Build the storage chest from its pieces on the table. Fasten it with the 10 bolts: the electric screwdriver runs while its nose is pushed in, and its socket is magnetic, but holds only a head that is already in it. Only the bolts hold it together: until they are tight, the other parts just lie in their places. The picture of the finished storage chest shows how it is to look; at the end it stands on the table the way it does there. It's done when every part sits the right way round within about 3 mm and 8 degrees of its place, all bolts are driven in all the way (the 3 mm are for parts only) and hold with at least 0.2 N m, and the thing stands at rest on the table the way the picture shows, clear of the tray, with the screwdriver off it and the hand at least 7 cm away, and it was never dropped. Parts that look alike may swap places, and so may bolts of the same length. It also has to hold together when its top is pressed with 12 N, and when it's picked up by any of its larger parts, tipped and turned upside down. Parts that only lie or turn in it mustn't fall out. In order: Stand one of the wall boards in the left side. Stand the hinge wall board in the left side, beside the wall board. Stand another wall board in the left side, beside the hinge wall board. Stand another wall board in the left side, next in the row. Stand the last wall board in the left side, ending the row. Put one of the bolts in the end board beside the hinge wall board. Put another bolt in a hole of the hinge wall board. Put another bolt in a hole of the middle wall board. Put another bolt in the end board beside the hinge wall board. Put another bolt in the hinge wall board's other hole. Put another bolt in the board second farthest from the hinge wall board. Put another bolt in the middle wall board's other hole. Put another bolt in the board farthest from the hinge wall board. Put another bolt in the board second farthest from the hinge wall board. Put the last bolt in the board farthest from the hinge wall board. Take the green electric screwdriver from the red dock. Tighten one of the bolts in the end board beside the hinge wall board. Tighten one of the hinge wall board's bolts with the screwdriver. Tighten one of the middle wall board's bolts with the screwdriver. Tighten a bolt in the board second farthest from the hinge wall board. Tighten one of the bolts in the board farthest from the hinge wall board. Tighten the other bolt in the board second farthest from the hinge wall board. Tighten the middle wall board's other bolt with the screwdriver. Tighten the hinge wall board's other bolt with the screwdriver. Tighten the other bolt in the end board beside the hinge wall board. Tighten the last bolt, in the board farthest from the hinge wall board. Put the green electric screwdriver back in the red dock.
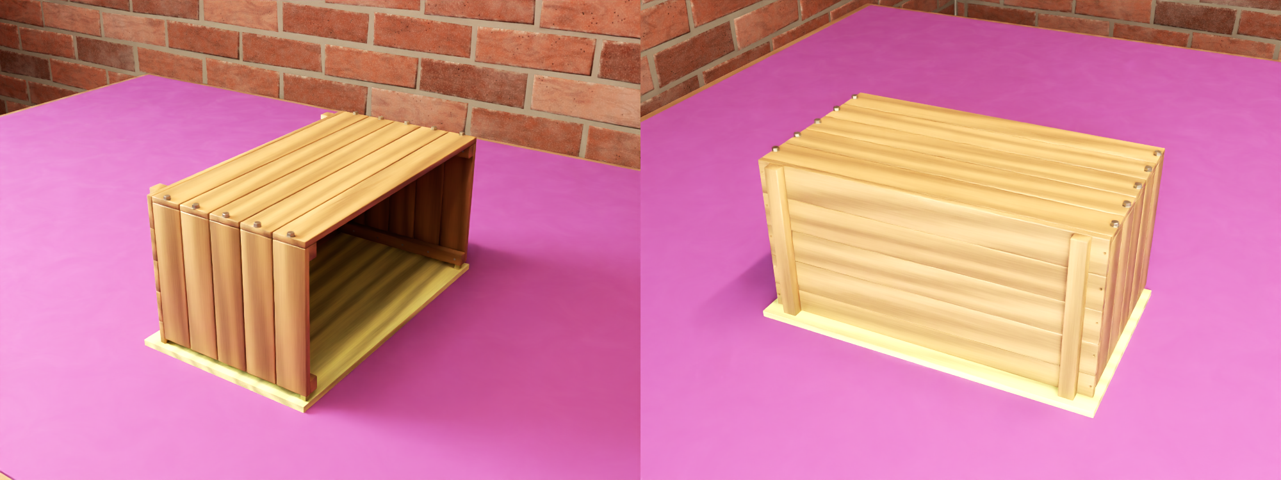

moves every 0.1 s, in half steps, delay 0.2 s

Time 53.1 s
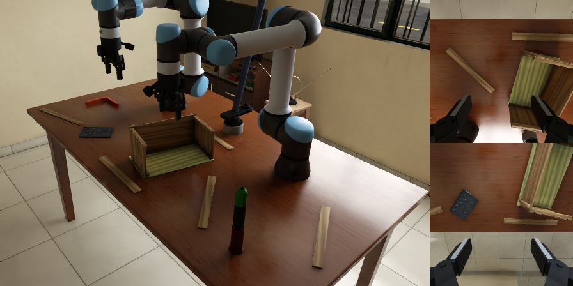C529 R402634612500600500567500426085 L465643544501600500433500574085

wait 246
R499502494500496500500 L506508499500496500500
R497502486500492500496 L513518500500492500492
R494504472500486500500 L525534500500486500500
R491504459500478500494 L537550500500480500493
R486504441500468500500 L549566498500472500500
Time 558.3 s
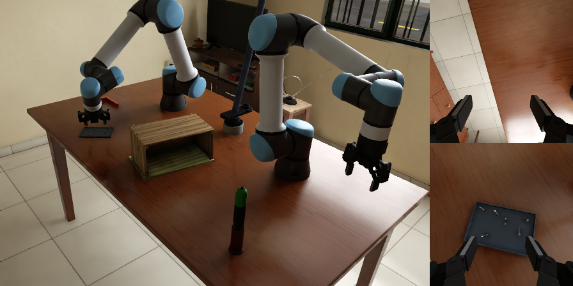C529 R367701640488589544596500526079 L613657475500600501450499586084

R496476502458504489500
R498482501467504490500
R498486501473504492500
R498492501481502494500
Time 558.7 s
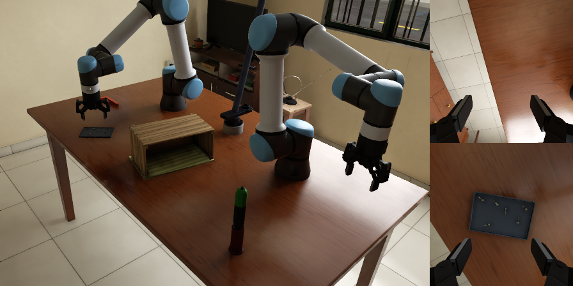C529 R367696641496599516597500523085 L613657475500600501450499586084

R498494501489502497500
R500498500495500498500
hold
hold
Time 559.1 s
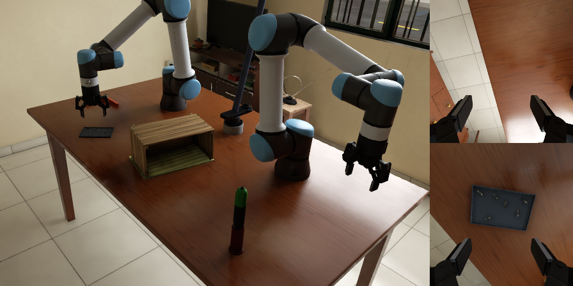C529 R366694641500600501598500521085 L613657475500600501450499586084

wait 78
R500500500500500500497
R500500500503500501500
R501502502507502501486
R504506503513502502500
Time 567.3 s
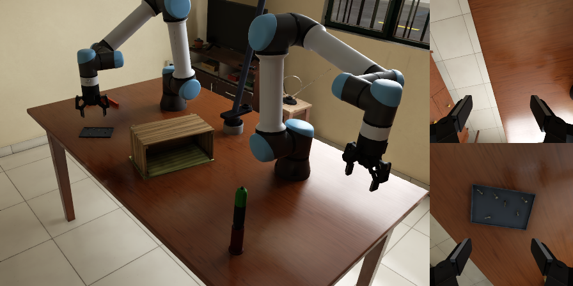C529 R366694641500600500598500521082 L613657475500600501450499586084

R506510503520502503484
R511512503527502503500
R512516505535502506483
R515520507543504508500
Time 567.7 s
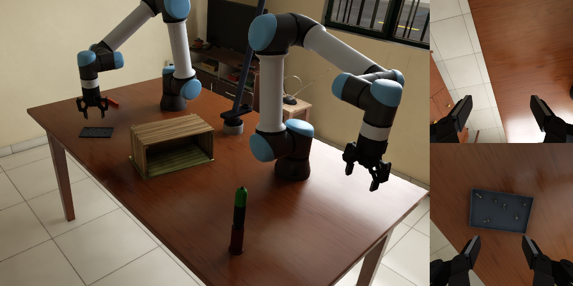C529 R367695641499600510598499520052 L613657475500600501450499586084

R519524510550504509492
R519524510553504510500
R521524509553504510500
R520520507549504507500
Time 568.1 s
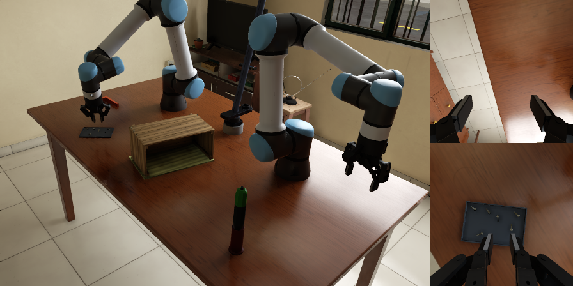C529 R370699643495592539599498517025 L613657475500600501450499586084

R517518507545504507500
R512524505533504507500
R506534503523502504503
R504534503512502500503
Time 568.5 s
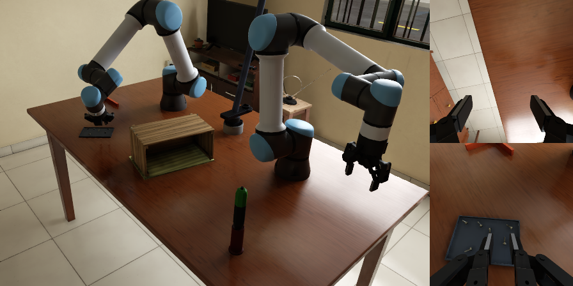C529 R375704645490569571599500514025 L613657475500600501450499586084

R501528502504502500503
R500516500500500500496
hold
hold
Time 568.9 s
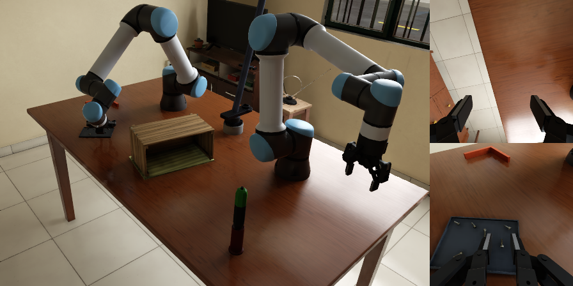C529 R375711645491564577599500512028 L613657475500600501450499586084

hold
hold
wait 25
R500500500500500500489
R501502502
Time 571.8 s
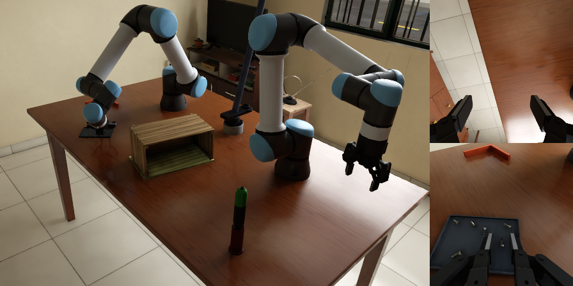C529 R375711645491564576599500513024 L613657475500600501450499586084

R501506502
R499510503
R499512503500498500500
R500510500
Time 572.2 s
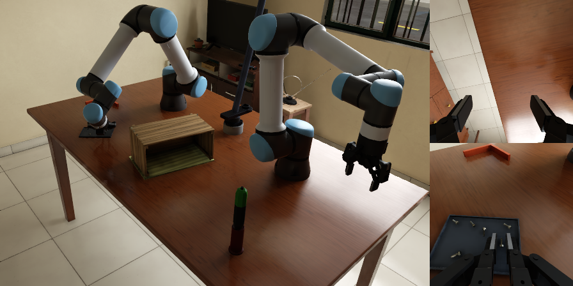C529 R376712646491564576599500513013 L613657475500600501450499586084

R501508497
R500506500500500500503
R500506500
R500506500500500500495
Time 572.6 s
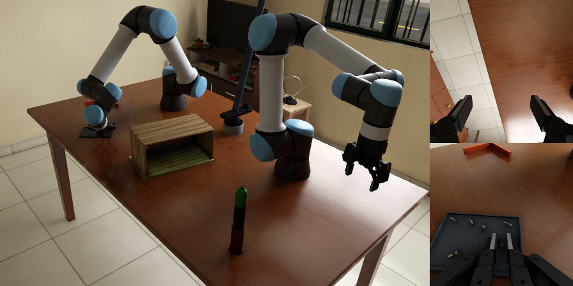C529 R376714646490564576599500513013 L613657475500600501450499586084

R500500500
hold
hold
hold
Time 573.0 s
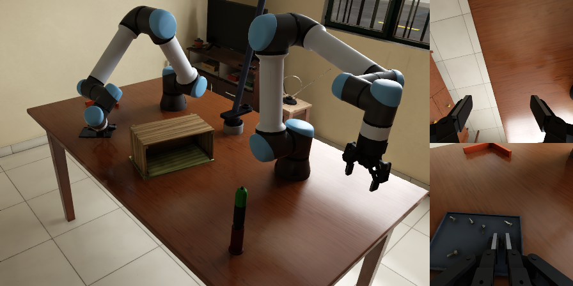C529 R376715646490564576599500513011 L613657475500600501450499586084

hold
hold
hold
hold
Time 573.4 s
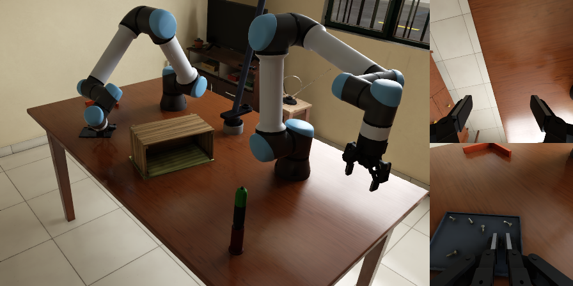C529 R376715646490564576599500513011 L613657475500600501450499586084

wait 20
R500500500500500500503
R500500500500500500503
R499500498500500500494
hold
R500500500
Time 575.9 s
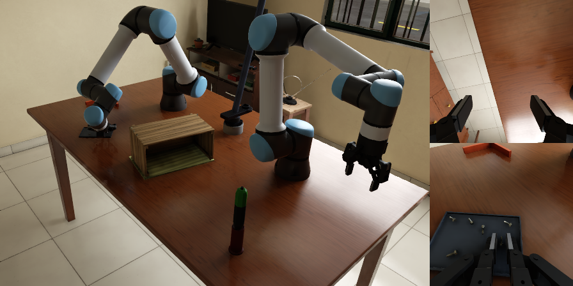C529 R376715646490564576599500513007 L613657475500600501450499586084

R501500502500500500493
hold
R500500500
hold
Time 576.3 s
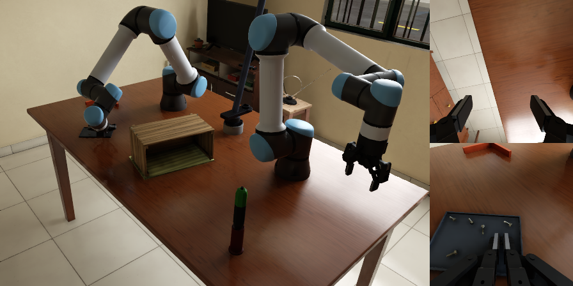C529 R376715646490564576599500513006 L613657475500600501450499586084

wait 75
R500498500
R500490500
R500476500
R504458498496502502500
R511442496495506503500
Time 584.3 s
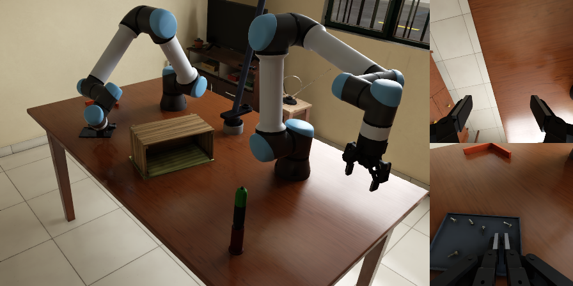C529 R376713646490564576599500513006 L613657475500600501450499586084

R524430494489510504500
R535424492483512507500
R542416493478516510500
R547412495476520511500
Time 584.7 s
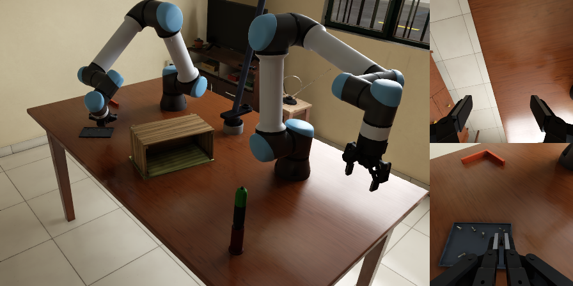C529 R380697644492570571600505507006 L613657475500600501450499586084

R549410494474520512500
R551410493474520512500
R552414487474520512500
R559416483473520513500
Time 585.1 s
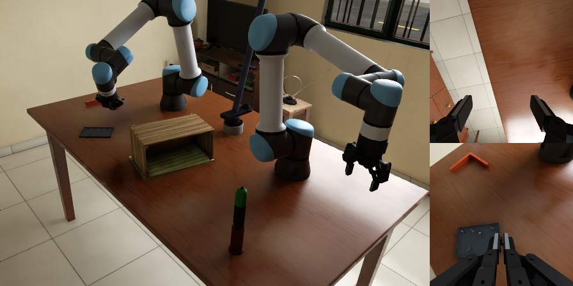C529 R390680643493580559599513494006 L613657475500600501450499586084

R569426480473522513500
R579440477473522513500
R588458477471522514500
R591474480471520514500
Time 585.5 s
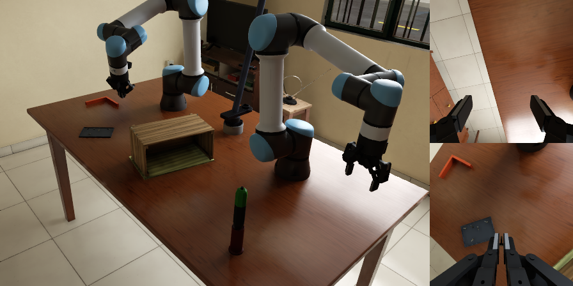C529 R406662639492591541594521473006 L613657475500600501450499586084

R594484480472520511500
R598486478474520510500
R599490478474518510500
R600494479473518513500
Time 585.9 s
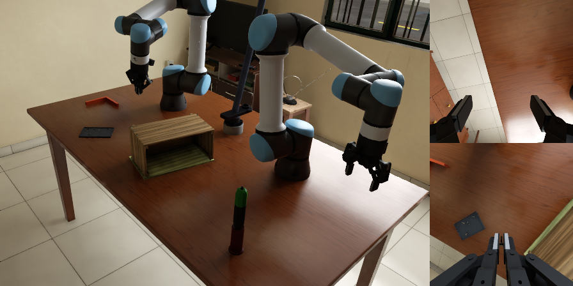C529 R424658635488596525587522456006 L613657475500600501450499586084

R600498479473518513500
R601502481474518510500
R599506480474520510500
R598508478472520511500
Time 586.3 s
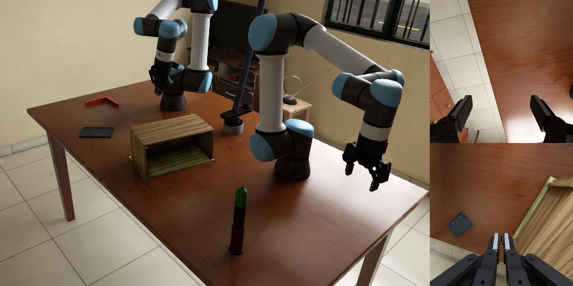C529 R446656630480598508578521441006 L613657475500600501450499586084

R598512478473518513500
R598518478473518513500
R594526480473518513500
R591532482473518513500
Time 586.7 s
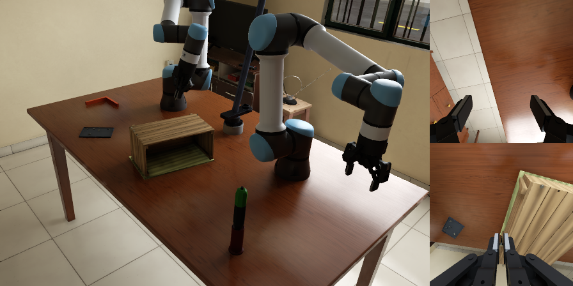C529 R470659625469595490565513425006 L613657475500600501450499586084

R588536482474518510500
R580538484475516509500
R555540488481510508500
R533540493489506506500
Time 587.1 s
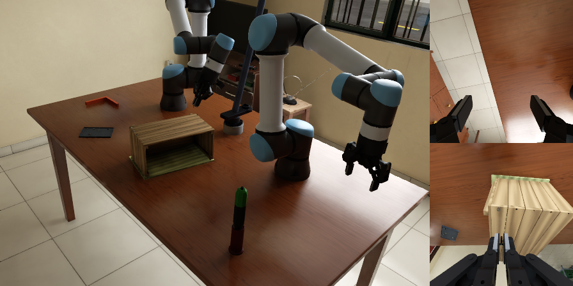C529 R487665622460589479554505416006 L613657475500600501450499586084

R514534497
R504524498
R499512498
hold
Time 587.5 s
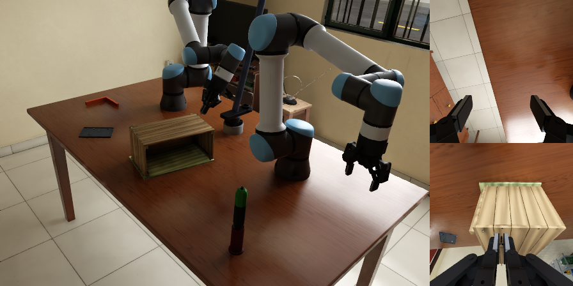C529 R494673621456586475550501414006 L613657475500600501450499586084

hold
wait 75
R500502500
R500506500
R502510499
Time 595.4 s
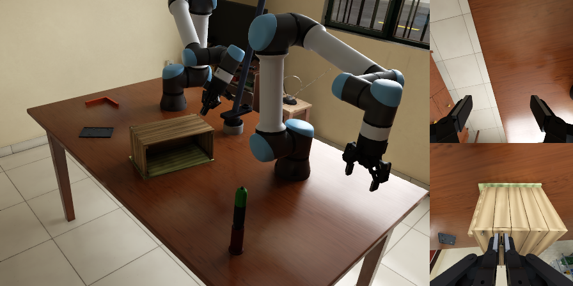C529 R493673621456586475551501414006 L613657475500600501450499586084

R502508499
R502506499
R500506500
R500506500
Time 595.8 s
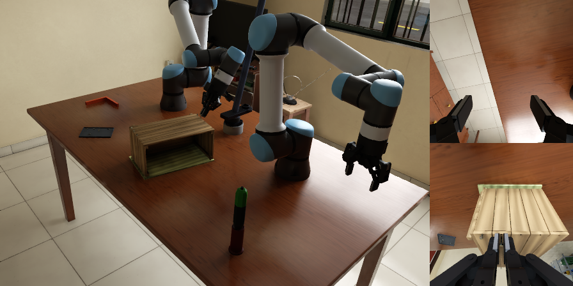C529 R494675621456586475550501414006 L613657475500600501450499586084

R499504498
R500504500
R500506500
R500506500
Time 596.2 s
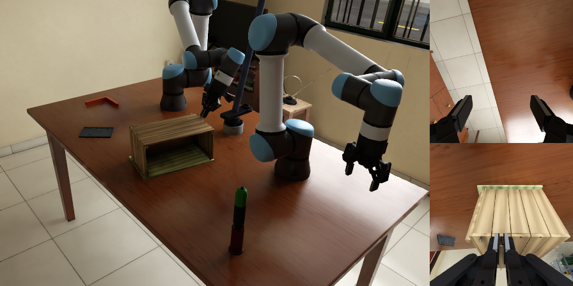C529 R494676621456586475550501414006 L613657475500600501450499586084

R500506500
R500504500
R500506500
hold
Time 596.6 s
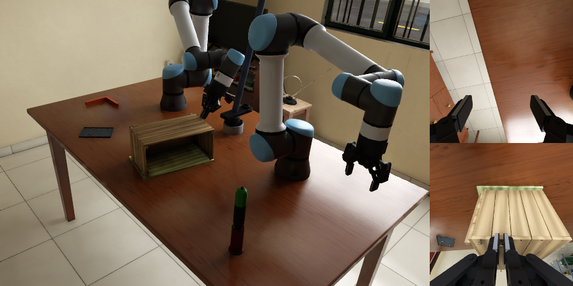C529 R494678621456586475550501414006 L613657475500600501450499586084

R500500500
hold
hold
hold
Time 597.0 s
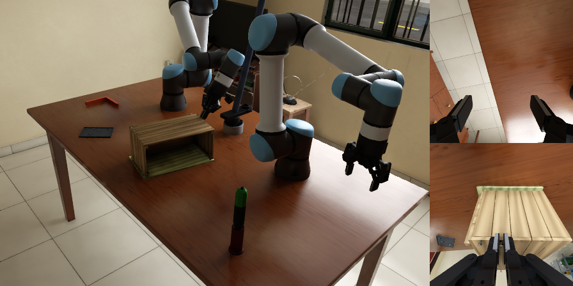C529 R494678620456586475551501414006 L613657475500600501450499586084

hold
hold
hold
hold
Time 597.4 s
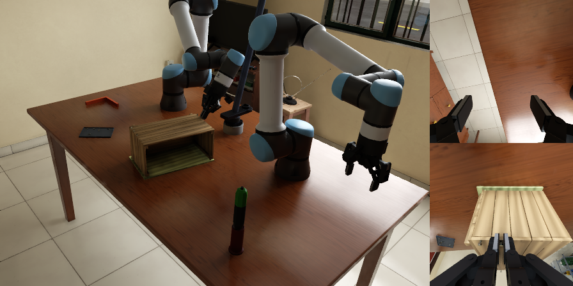C529 R494678621456586475551501414006 L613657475500600501450499586084

hold
hold
hold
hold
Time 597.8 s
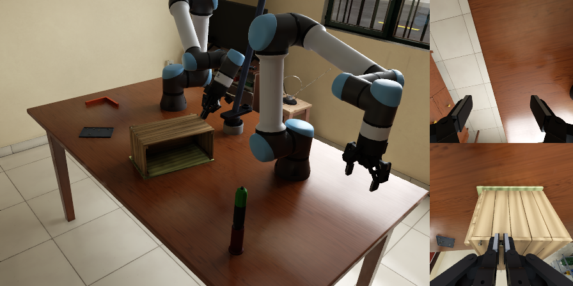C529 R494678621456586475551501414006 L613657475500600501450499586084

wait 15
R500500500500500500514
R500500500500500500508
hold
hold
hold
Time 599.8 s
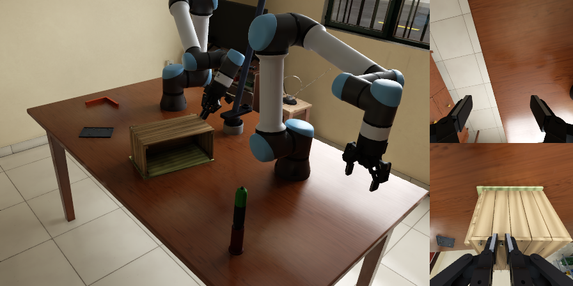C529 R494678621456586475551501414014 L613657475500600501450499586084

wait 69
R500498500
R500488500
R496476502
R487462505504496498500
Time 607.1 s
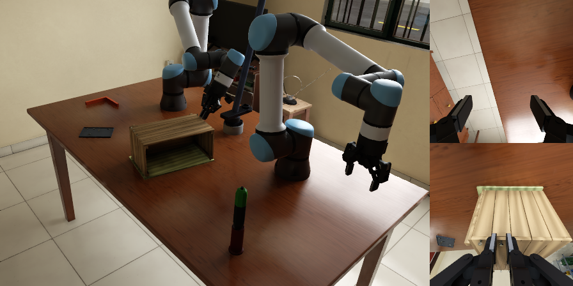C529 R494677621456586475551501414014 L613657475500600501450499586084

R473454508511492499504
R446454514520484498500
R422460520527476499500
R408462523532472496500
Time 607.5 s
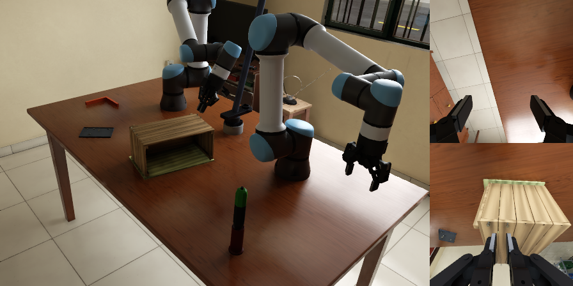C529 R489669622458588477555505416019 L613657474500600501450499586084

R400464525535472497500
R395472525535472497500
R395484525535472497500
R395492525536472499504
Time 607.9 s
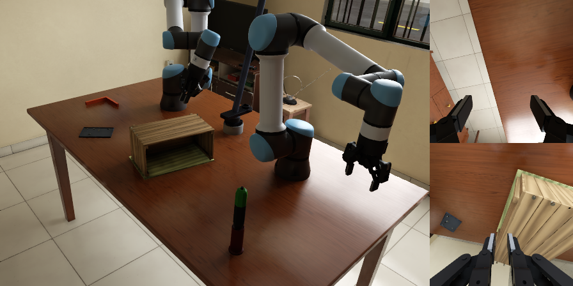C529 R466660628464593492573522435018 L613657475500600501450499586084

R394494526534470500500
R393494525534470500500
R393494522534472500500
R391500526536472499500
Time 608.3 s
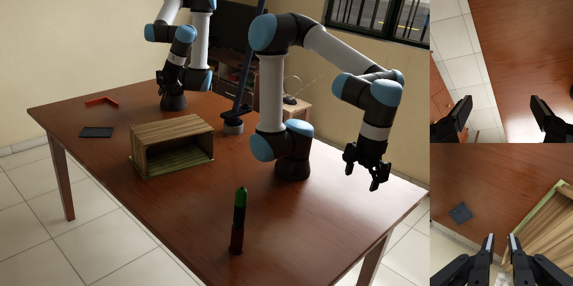C529 R446659633467594505584532457022 L613657475500600501450499586084

R392504527534472500500
R391506526534470500500
R393506525534470500504
R394508524534472500500
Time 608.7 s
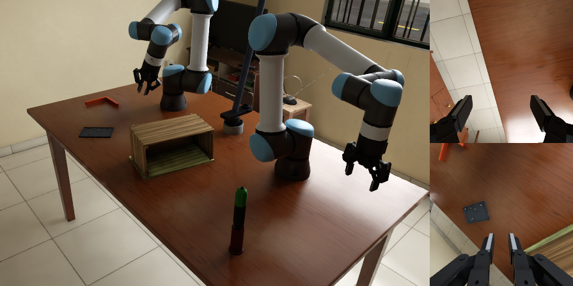C529 R419659639465591523592538489022 L613657475500600501450499586084

R394516526536470499500
R400528525536468499497
R403544523536468499500
R410558519537468500500
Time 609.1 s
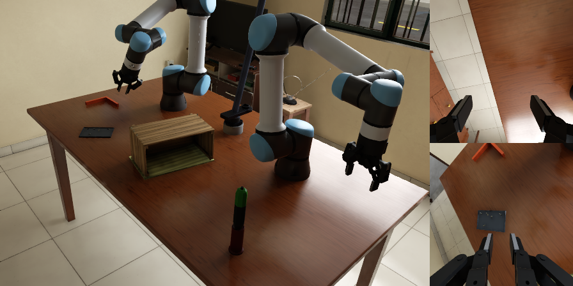C529 R399661644462585536592535516026 L613657475500600501450499586084

R417570518537468500500
R427582517536468499500
R435590515534470500500
R440594515532470501500
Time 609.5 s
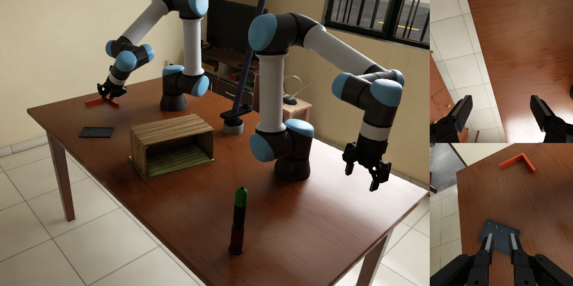C529 R380674648454575547586524545023 L613657475500600501450499586084

R442592516532470501500
R446588514531470499500
R454582512527474499500
R468572508519480501500
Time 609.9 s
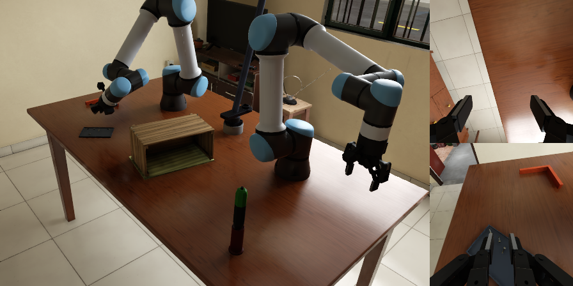C529 R366696652444563554573506568023 L613657475500600501450499586084

R483558502510488501500
R494544501
R498530501501498502500
R500516500501498502500
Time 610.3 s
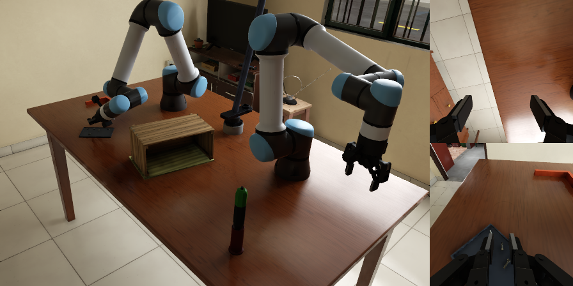C529 R361708653439558554566499575023 L613657475500600501450499586084

hold
hold
hold
hold
hold
